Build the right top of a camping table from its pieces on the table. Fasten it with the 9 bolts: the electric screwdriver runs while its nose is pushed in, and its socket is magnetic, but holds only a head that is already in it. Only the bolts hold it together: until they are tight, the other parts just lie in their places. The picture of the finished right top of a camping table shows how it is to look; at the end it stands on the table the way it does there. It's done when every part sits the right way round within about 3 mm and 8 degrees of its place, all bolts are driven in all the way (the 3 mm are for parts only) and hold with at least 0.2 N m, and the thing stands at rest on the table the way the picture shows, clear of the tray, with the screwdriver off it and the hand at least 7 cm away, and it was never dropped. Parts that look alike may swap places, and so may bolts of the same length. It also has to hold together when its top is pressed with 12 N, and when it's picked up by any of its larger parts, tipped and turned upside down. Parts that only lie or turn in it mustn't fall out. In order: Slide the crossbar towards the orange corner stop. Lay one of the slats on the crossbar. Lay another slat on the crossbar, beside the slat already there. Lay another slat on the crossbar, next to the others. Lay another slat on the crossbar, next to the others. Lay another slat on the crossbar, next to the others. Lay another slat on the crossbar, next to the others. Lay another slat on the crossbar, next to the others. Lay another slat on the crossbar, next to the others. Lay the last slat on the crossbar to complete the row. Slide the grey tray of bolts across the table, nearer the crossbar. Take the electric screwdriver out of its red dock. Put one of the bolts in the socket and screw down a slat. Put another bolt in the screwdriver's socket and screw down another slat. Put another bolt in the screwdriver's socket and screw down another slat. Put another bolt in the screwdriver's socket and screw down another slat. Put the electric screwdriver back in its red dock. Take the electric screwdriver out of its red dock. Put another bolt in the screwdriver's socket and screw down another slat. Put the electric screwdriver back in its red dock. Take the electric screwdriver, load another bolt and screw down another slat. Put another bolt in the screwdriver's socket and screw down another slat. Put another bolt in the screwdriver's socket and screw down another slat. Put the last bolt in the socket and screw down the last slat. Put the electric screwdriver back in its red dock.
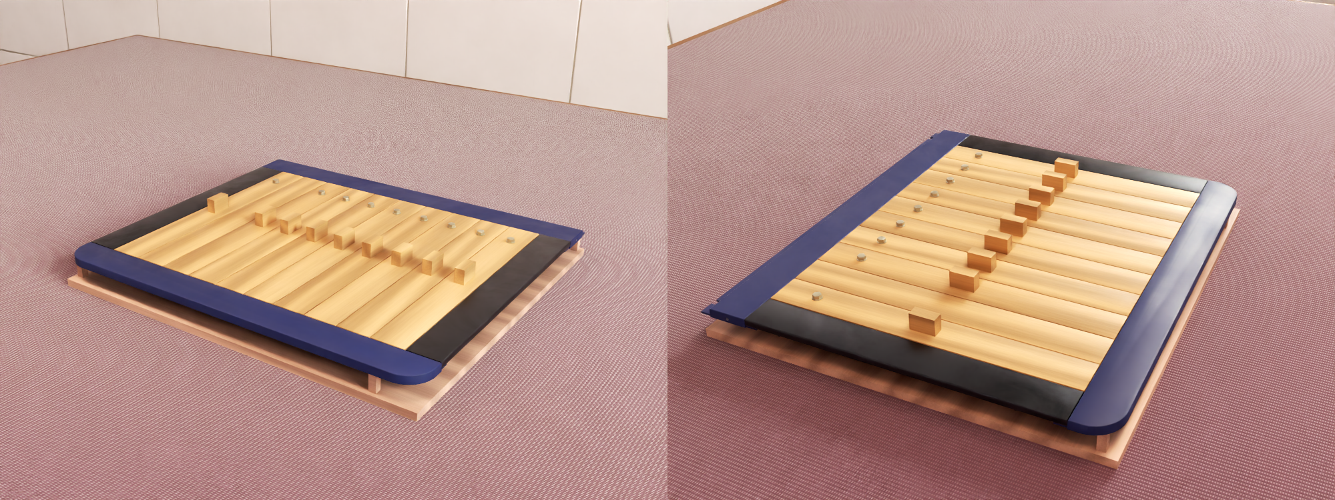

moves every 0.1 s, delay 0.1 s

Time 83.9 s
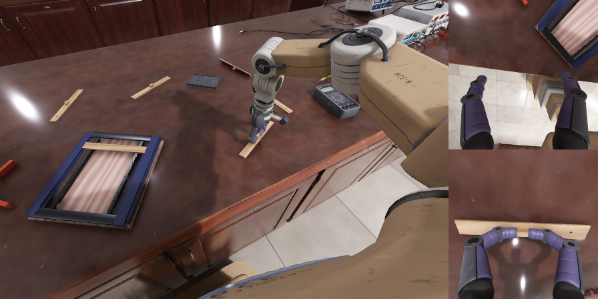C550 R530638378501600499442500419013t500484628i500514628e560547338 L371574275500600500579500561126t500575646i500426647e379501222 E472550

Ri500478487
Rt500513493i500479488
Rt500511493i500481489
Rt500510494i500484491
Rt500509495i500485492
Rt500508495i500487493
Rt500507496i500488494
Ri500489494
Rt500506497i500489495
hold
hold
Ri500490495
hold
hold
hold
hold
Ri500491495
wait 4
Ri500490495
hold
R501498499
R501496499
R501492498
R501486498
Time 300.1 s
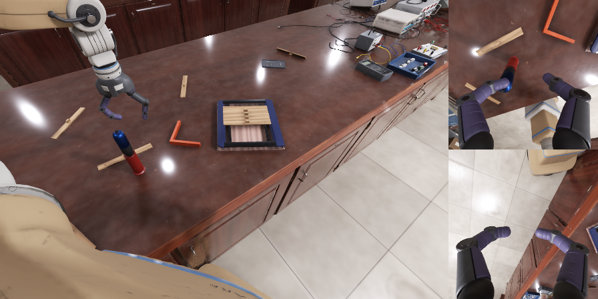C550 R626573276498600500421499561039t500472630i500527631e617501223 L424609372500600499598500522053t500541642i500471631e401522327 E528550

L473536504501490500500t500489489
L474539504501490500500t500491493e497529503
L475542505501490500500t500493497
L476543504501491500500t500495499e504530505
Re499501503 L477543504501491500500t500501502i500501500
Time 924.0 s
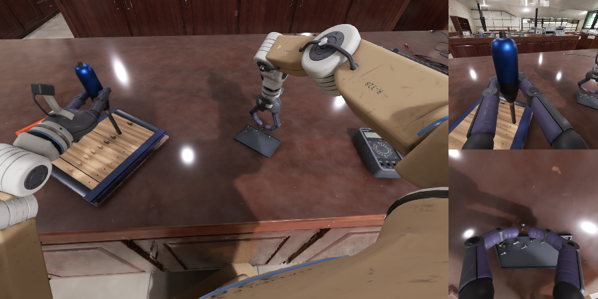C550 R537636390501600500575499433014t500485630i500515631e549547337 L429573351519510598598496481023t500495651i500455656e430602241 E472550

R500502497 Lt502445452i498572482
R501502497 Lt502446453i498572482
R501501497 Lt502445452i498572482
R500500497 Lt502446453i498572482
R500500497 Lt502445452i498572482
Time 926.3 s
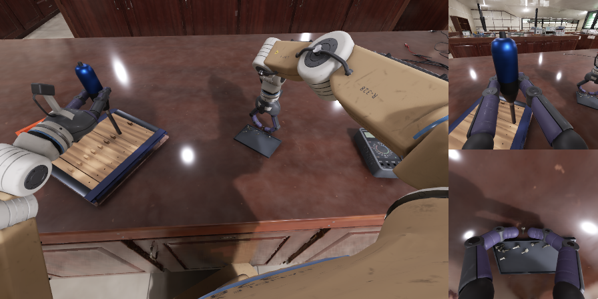C550 R537639390502600501574499433013t500485630i500514631e548550337 L429573351519510598598496481023t500495651i500455656e430602241 E472550

R500499497t500504498i500494497 Lt502446453i498572482
Rt500504498i500493497 Lt502445452i498572482
Rt500503499i500496498 Lt502446453i498572482
Rt500502500i500497499 Lt502445452i498572482
R501498497i500498500 Lt502446453i498572482
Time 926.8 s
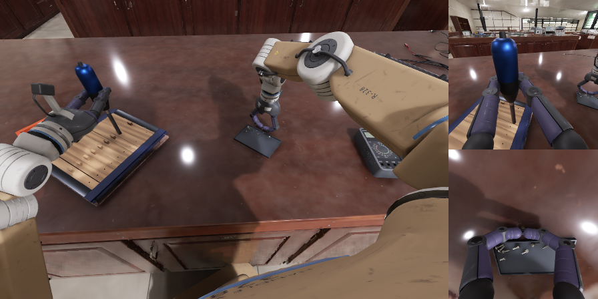C550 R537639390502600501574499433001t500490628i500508628e548550337 L429573351519510598598496481023t500495651i500455656e430602241 E472550

Rt500502500i500497500 Lt502446452i498572482
R500499496t500503499i500497499 Lt502446453i498572482
R500499496t500502500i500499500 Lt502446452i498572482
Rt500502500i500499500 Lt502446452i498572482
R501499497i500498500 Lt502445451i498572482
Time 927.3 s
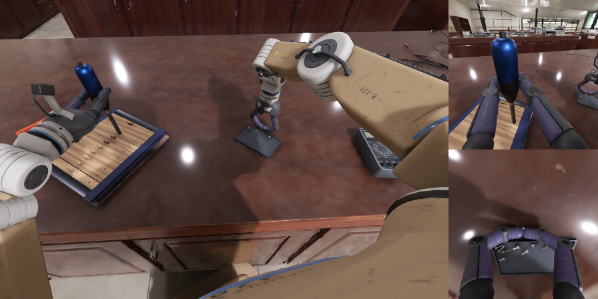C550 R537639390502600501574499433000t500491628i500506628e548550337 L429573351519510598598496481023t500495651i500455656e430602241 E472550

Lt502446452i498572482
Lt502445451i498572482
Ri500497499 Lt502446452i498572482
Lt502445451i498572482
Lt502446452i498572482
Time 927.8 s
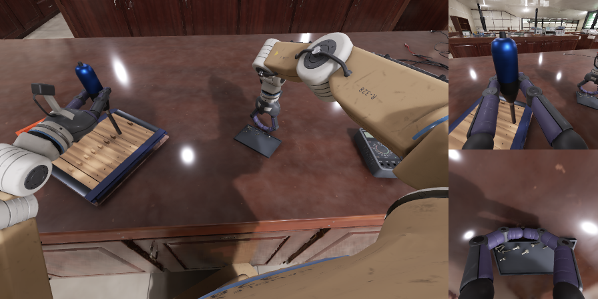C550 R537639390502600501574499433000t500492628i500506628e548550337 L429573351519510598598496481023t500495651i500455656e430602241 E472550

Lt502445451i498572482
Lt502446452i498572482
Lt502445451i498572482
Lt502446452i498572482
Re503495501 Lt502445451i498572482
Lt502446452i498572482
Lt502445451i498572482
Lt502446452i498572482
Re495507498 Lt502445451i498572482
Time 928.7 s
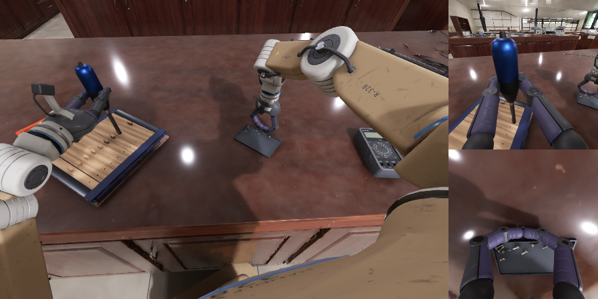C550 R537639390502600501574499433000t500492628i500506629e549548337 L429573351519510598598496481023t500495651i500455656e430602241 E472550

Lt502446452i498572482
Lt502445451i498572482
Ri500496498 Lt502446452i498572482
R501498497t500502500 Lt502445451i498572482
Lt502446452i498572482
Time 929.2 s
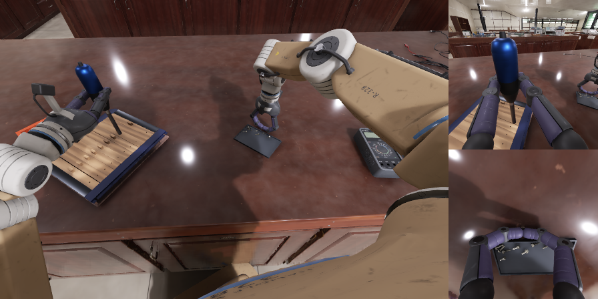C550 R537639390502600501574499433000t500492628i500506629e549549337 L429574351519510598598496481023t500495651i500455656e430602241 E472550

Ri500495497 Lt502445451i498572482
Rt500503500i500494497 Lt502446452i498572482
Lt502445451i498572482
Rt500503499i500493496 Lt502446452i498572482
R501498496t500503498i500492495 Lt502445451i498572482
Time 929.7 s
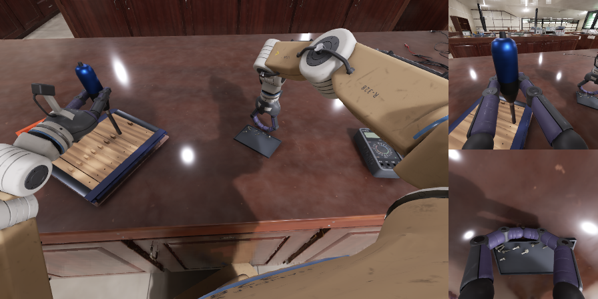C550 R537639390502600501574499433000t500492629i500506629e549549337 L429574351519510598598496481023t500495651i500455656e430602241 E472550

Rt500504498 Lt502446452i498572482
R500498497t500505498i500490494 Lt502445451i498572482
R500498497 Lt502446452i498572482
Rt500505498i500489493 Lt502445451i498572482
Rt500506497i500488492 Lt502446452i498572482
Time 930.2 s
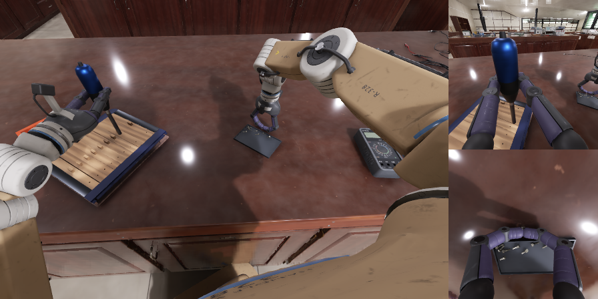C550 R537639390502600501574499433000t500493629i500506629e549549337 L429574351519510598598496481023t500495651i500455656e430602241 E472550

R500498497i500487491 Lt502445451i498572482
Rt500507496 Lt502446452i498572482
Ri500486490 Lt502445451i498572482
Ri500485489 Lt502446452i498572482
Rt500508496 Lt502445451i498572482
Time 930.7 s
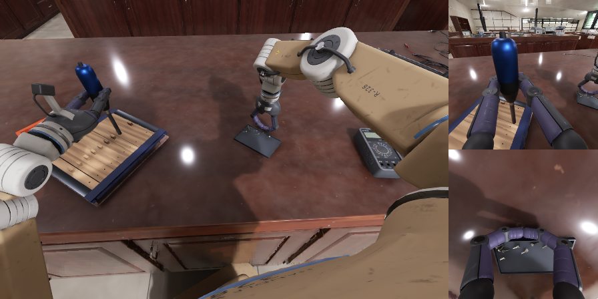C550 R537639390502600501574499433000t500493629i500506629e549548337 L429574351519510598598496481023t500495651i500455656e430602241 E472550

R500497497 Lt502446452i498572482
Rt500505498i500489492 Lt502445451i498572482
Rt500502499i500492494 Lt502446452i498572482
Rt500500501i500495496 Lt502445451i498572482
R501497496 Lt502446452i498572482
Rt500501500 Lt502445451i498572482
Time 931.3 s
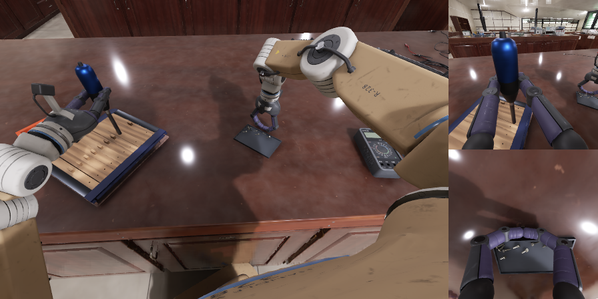C550 R537639390502600501574499433000t500493629i500506630e549548337 L429574351519510598598496481023t500495651i500455656e430602241 E472550

Ri500494495 Lt502446452i498572482
R500498497t500503498i500497500 Lt502445451i498572482
Rt500504497i500497499 Lt502446452i498572482
R500496497i500496498 Lt502445451i498572482
R500496497t500505498i500495498 Lt502446452i498572482
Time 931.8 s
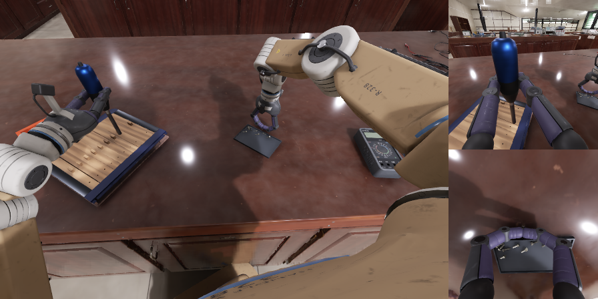C550 R537638390502600501574499433000t500493629i500504629e549548337 L429574351519510598598496481023t500495651i500455656e430602241 E472550

R500494497t500504498i500494497 Lt502445451i498572482
R501493497t500505497i500493496 Lt502446452i498572482
R500499497t500505497i500492495 Lt502445451i498572482
Rt500506497i500491495 Lt502446452i498572482
Rt500506496i500490494 Lt502445451i498572482
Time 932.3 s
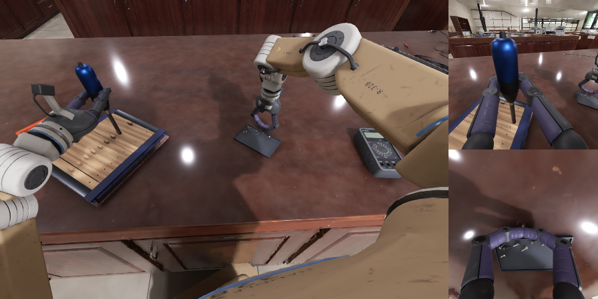C550 R537638390502600501574499433000t500495629i500505629e549548337 L429574351519510598598496481023t500495651i500455656e430602241 E472550

Rt500507496 Lt502446452i498572482
Ri500489493 Lt502445451i498572482
Rt500508495i500488492 Lt502446452i498572482
Ri500487492 Lt502445451i498572482
Rt500509494i500486491 Lt502446452i498572482
Ri500485490 Lt502445451i498572482
Rt500510493 Lt502446452i498572482
Ri500484489 Lt502445451i498572482
Ri500483488 Lt502446452i498572482
Rt500511492 Lt502445451i498572482
Rt500512492i500482487 Lt502446452i498572482
Rt500512491i500481486 Lt502445451i498572482
Rt500513491 Lt502446452i498572482
Ri500480485 Lt502445451i498572482
Rt500513490 Lt502446452i498572482
Rt500512491 Lt502445451i498572482
Lt502446452i498572482
Rt500513490i500479484 Lt502445451i498572482
Lt502446452i498572482
Lt502445451i498572482
Lt502446452i498572482
Lt502445451i498572482
Lt502446452i498572482
Lt502445451i498572482
Lt502446452i498572482
Lt502445451i498572482
Lt502446452i498572482
Lt502445451i498572482
Lt502446452i498572482
Lt502445451i498572482
Lt502446452i498572482
Lt502445451i498572482
Lt502446452i498572482
Lt502445451i498572482
Lt502446452i498572482
Lt502445451i498572482
Lt502446452i498572482
Lt502445451i498572482
Lt502446452i498572482
Lt502445451i498572482
Lt502446452i498572482
Lt502445451i498572482
Lt502446452i498572482
Lt502445451i498572482
Lt502446452i498572482
Lt502445451i498572482
Lt502446452i498572482
Lt502445451i498572482
Lt502446452i498572482
Lt502445451i498572482
Lt502446452i498572482
Lt502445451i498572482
Lt502446452i498572482
Lt502445451i498572482
Lt502446452i498572482
Lt502445451i498572482
R501496497 Lt502446452i498572482
R501494497 Lt502445451i498572482
R500491497e497501499 Lt502446452i498572482
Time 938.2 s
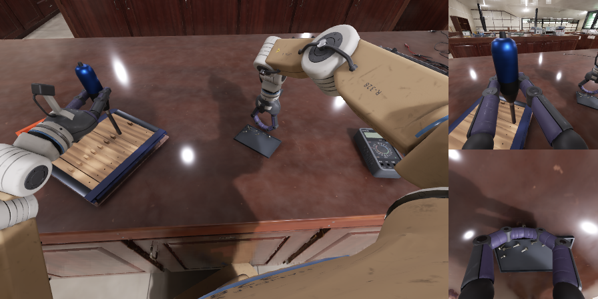C550 R537637390502600501574499433000t500496630i500504630e550547337 L429574351519510598598496481023t500494651i500455656e430602241 E472550

R500489495 Lt502445451i498572482
R499489492e502496500 Lt502446452i498572482
R498489488 Lt502445451i498572482
R496493482 Lt502446452i498572482
R494496478 Lt502445451i498572482
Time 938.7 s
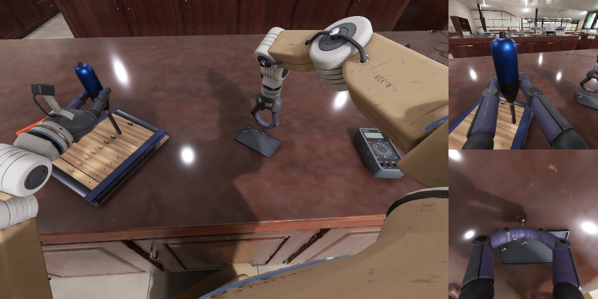C550 R536634388502600501574500433000t500496630i500504630e553544338 L429574351519510598598496481023t500495651i500455656e430602241 E472550

R493497476 Lt502446452i498572482
R493498476 Lt502445451i498572482
R493498475 Lt502446452i498572482
R493498476 Lt502445451i498572482
R493499478 Lt502446452i498572482
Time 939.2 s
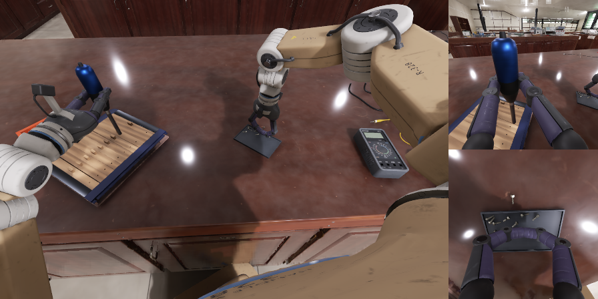C550 R533633377502600501574499433000t500496630i500504630e563540338 L429574351519510598598496481023t500495651i500455656e430602241 E472550

R494502481 Lt502445451i498572482
R496505486 Lt502446452i498572482
R498507491 Lt502445451i498572482
R499507495 Lt502446452i498572482
R499505498 Lt503445451i498572482
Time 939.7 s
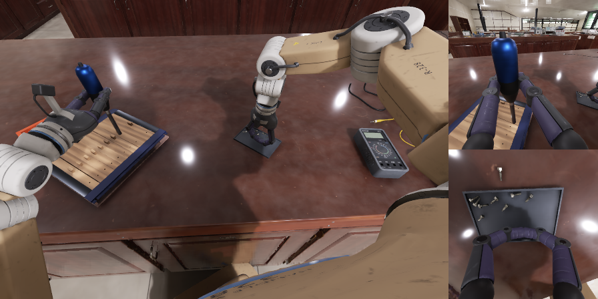C550 R530635369502600501574499433000t500496630i500504630e566541338 L429574351519510598598496481023t500495651i500455656e430602241 E472550

R500502498 Lt502446452i498572482
R500500498 Lt503445451i498572482
Lt503446452i498572482
Lt503445451i498572482
Lt503446452i498572482
Lt503445451i498572482
Lt503446452i498572482
Lt503445451i498572482
Lt503446452i498572482
Lt503445451i498572482
Lt503446452i498572482
Lt503445451i498572482
Lt503446452i498572482
Lt503445451i498572482
Lt503446452i498572482
Lt503445451i498572482
Lt503446452i498572482
Lt503445451i498572482
Lt503446452i498572482
Lt503445451i498572482
Lt503446452i498572482
Lt503446451i498572482
Lt503446452i498572482
Lt503446451i498572482
Lt503446452i498572482
Lt503446451i498572482
Lt503446452i498572482
Lt503446451i498572482
Lt503446452i498572482
Lt503446451i498572482
Lt503446452i498572482
Lt503446451i498572482
Lt503446452i498572482
Lt503446451i498572482
Lt503446452i498572482
Lt503446451i498572482
Lt503446452i498572482
Lt503446451i498572482
Lt503446452i498572482
Lt503446451i498572482
Lt503446452i498572482
Lt503446451i498572482
Lt503446452i498572482
Lt503446451i498572482
Lt503446452i498572482
Lt503446451i498572482
Lt503446452i498572482
Lt503446451i498572482
Lt503446452i498572482
Lt503446451i498572482
Lt503446452i498572482
Lt503446451i498572482
Lt503446452i498572482
Lt503446451i497572482
Lt503446452i497572482
Lt503446451i497572482
Lt503446452i497572482
Lt503446451i497572482
Lt503446452i497572482
Lt503446451i497572482
Lt503446452i497572482
Lt503446451i497572482
Lt503446452i497572482
Lt503446451i497572482
Lt503446452i497572482
Lt503446451i497572482
Lt503446452i497572482
Lt503446451i497572482
Lt503446452i497572482
Lt503446451i497572482
R500497499t500511491i500481486 Lt503446452i497572482
R500494499t500503496i500492493 Lt503446451i497572482
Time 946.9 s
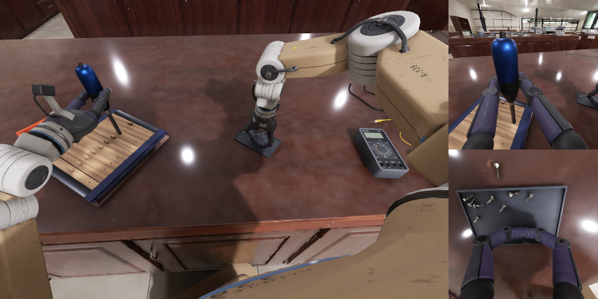C550 R530637369502600501574499433000t500496630i500504630e566542338 L429574351519510598598496481023t500494651i500455656e430602241 E472550

R500491500t500493500i500506499 Lt503446452i497572482
R501489502t500489502i500511501 Lt503446451i497572482
R503490508t500491502 Lt503446452i497572482
R505493516t500495500 Lt503446451i497572482
R507496521 Lt503446452i497572482
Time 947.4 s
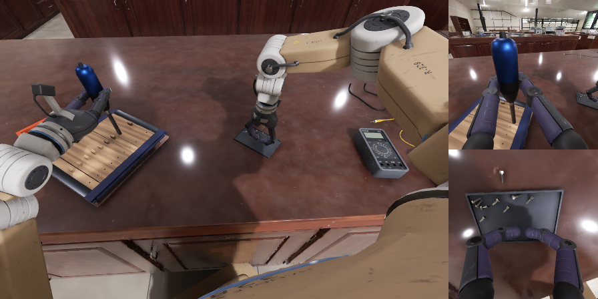C550 R531634371502600501574499433010t500486631i500512630e566541338 L429574351519510598598496481023t500494651i500455656e430602241 E472550

R508497523500499500500i500501500 Lt503446451i497572482
R509498525 Lt503446452i497572482
R509500525 Lt503446451i497572482
R508501522 Lt503446452i497572482
R506502517 Lt503446451i497572482
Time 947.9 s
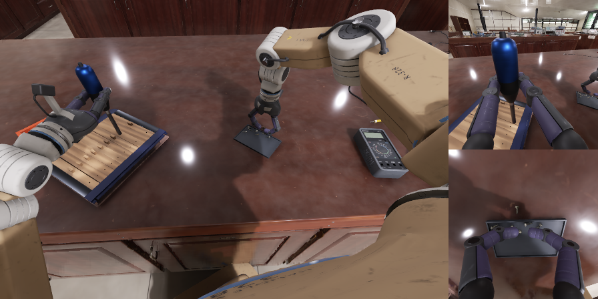C550 R536634385501600500575499434014t500484630i500515631e553545338 L429574351519510598598496481023t500494651i500455656e430602241 E472550

R504502510 Lt503446452i497572482
R502502504 Lt503446451i497572482
R501501500501500500500 Lt503446452i497572482
Lt503446451i497572482
Lt503446452i497572482
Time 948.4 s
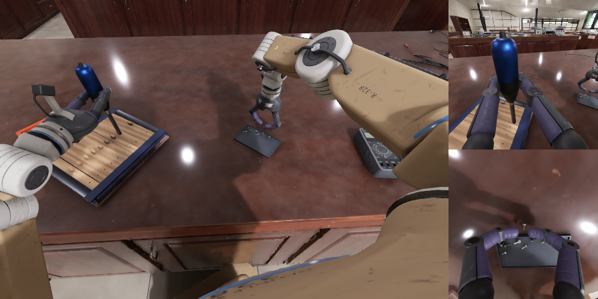C550 R537636390501600500575499434014t500484630i500515631e547549336 L429574351519510598598496481023t500494651i500455656e430602241 E472550

Lt503446451i497572482
Lt503446452i497572482
Lt503446451i497572482
Lt503446452i497572482
Lt503446451i497572482
Lt503446452i497572482
Lt503446451i497572482
Lt503446452i497572482
Lt503446451i497572482
Lt503446452i497572482
Lt503446451i497572482
Lt503446452i497572482
Lt503446451i497572482
Lt503446452i497572482
Lt503446451i497572482
Lt503446452i497572482
Lt503446451i497572482
Lt503446452i497572482
Lt503446451i497572482
Lt503446452i497572482
Lt503446451i497572482
Lt503446452i497572482
Lt503446451i497572482
Lt503446452i497572482
Lt503446451i497572482
Lt503446452i497572482
Lt503446451i497572482
Lt503446452i497572482
Lt503446451i497572482
Lt503446452i497572482
R501499496 Lt503446451i497572482
R501500496 Lt503446452i497572482
R501501495 Lt503446451i497572482
R501501495 Lt503446452i497572482
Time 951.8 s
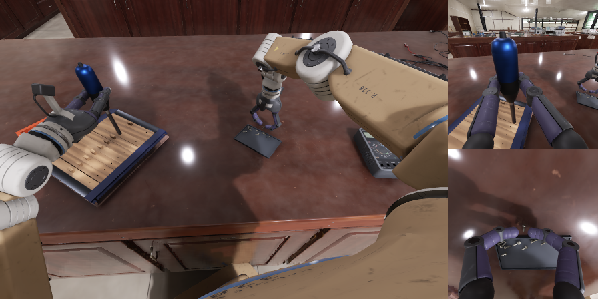C550 R537636390501600500575499434014t500484630i500515631e547550336 L429574351519510598598496481023t500494651i500455656e430602241 E472550

R501502496 Lt503446451i497572482
R500502496 Lt503446452i497572482
R500501496 Lt503446451i497572482
R500500496 Lt503446452i497572482
R500500497 Lt503446451i497572482
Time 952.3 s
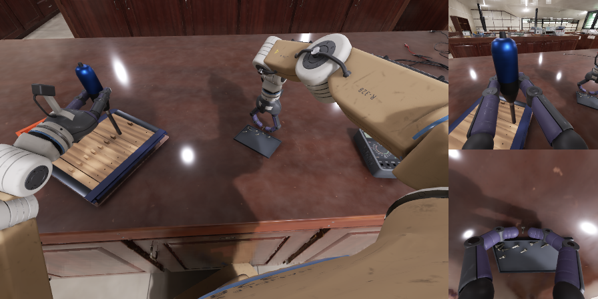C550 R537638390501600500575499434014t500484630i500515631e547551336 L429574351519510598598496481023t500494651i500455656e430602241 E472550

Lt503446452i497572482
R500499496 Lt503446451i497572482
R501499496 Lt503446452i497572482
R501500496 Lt503446451i497572482
Lt503446452i497572482
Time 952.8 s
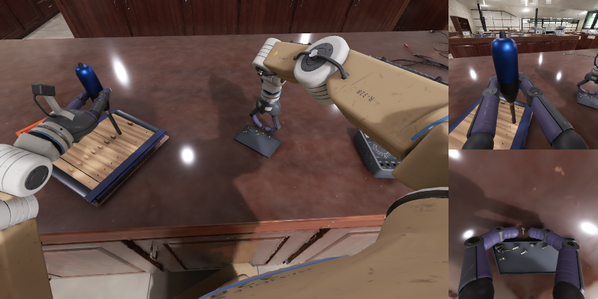C550 R537639390501600501575499434014t500484630i500515630e547552336 L429574351519510598598496481023t500494651i500455656e430602241 E472550

R500498496 Lt503446451i497572482
Rt500500501 Lt503446452i497572482
Ri500501501 Lt503446451i497572482
R501498497 Lt503446452i497572482
Lt503446451i497572482
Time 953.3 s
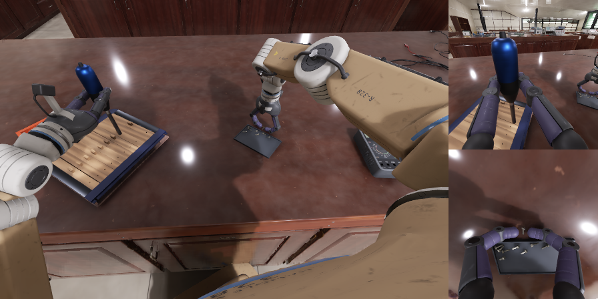C550 R537639390501600501575499434014t500485630i500515630e547552336 L429574351519510598598496481023t500494651i500455656e430602241 E472550

Lt503446452i497572482
Lt503446451i497572482
Lt503446452i497572482
Ri500501501 Lt503446451i497572482
Lt503446452i497572482
Lt503446451i497572482
Lt503446452i497572482
Rt500501499i500498499 Lt503446451i497572482
Rt500503499i500495498 Lt503446452i497572482
Rt500505498i500493497 Lt503446451i497572482
Ri500494497 Lt503446452i497572482
R500498496t500503499i500495498 Lt503446451i497572482
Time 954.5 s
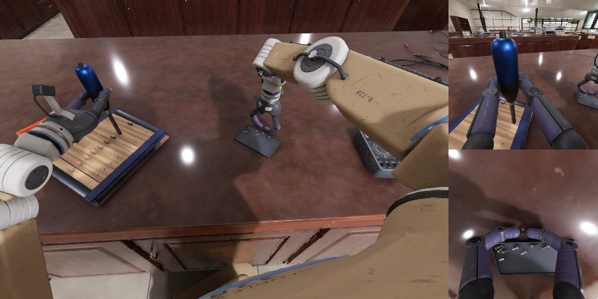C550 R537639390501600500575499434005t500488628i500510628e547552336 L429574351519510598598496481023t500494651i500455656e430602241 E472550

R500499496t500498502i500504503 Lt503446452i497572482
Rt500498501i500502502 Lt503446451i497572482
R500499496t500501500i500498500 Lt503446452i497572482
Rt500503499i500494498 Lt503446451i497572482
Lt503446452i497572482
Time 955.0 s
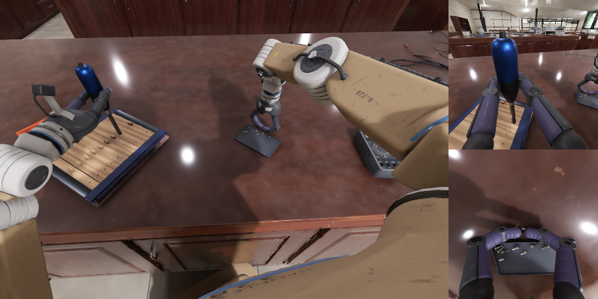C550 R537639390501600501575499434004t500489628i500509629e547552336 L429574351519510598598496481023t500494651i500455656e430602241 E472550

Lt503446451i497572482
Rt500501500i500498500 Lt503446452i497572482
Rt500502500 Lt503446451i497572482
Rt500503500i500497499 Lt503446452i497572482
Ri500496499 Lt503446451i497572482
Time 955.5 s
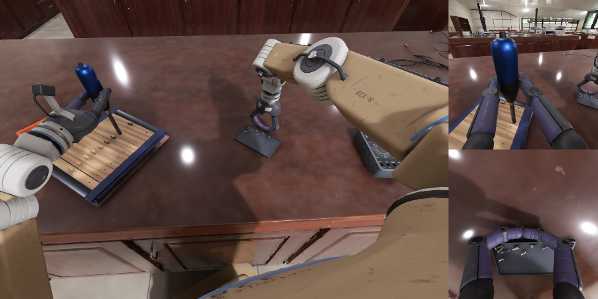C550 R537639390501600501575499434000t500491628i500506628e547552336 L429574351519510598598496481023t500494651i500455656e430602241 E472550

Rt500503499i500496498 Lt503446452i497572482
Ri500495498 Lt503446451i497572482
Lt503446452i497572482
Lt503446451i497572482
Lt503446452i497572482
Lt503446451i497572482
Lt503446452i497572482
Lt503446451i497572482
Lt503446452i497572482
R501498496 Lt503446451i497572482
R501497496 Lt503446452i497572482
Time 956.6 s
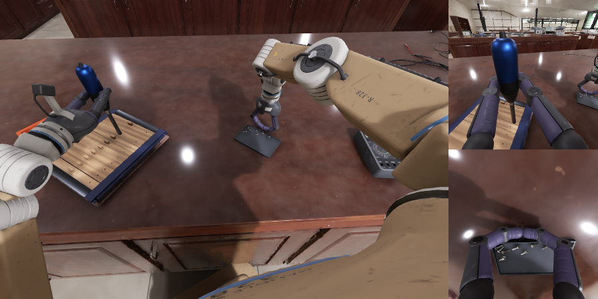C550 R537639390501600501575499434000t500491628i500506629e547552336 L429574351519510598598496481023t500494651i500455656e430602241 E472550

Rt500504499 Lt503446451i497572482
R500496497 Lt503446452i497572482
R500495497i500495497 Lt503446451i497572482
R501495496 Lt503446452i497572482
R501494496 Lt503446451i497572482
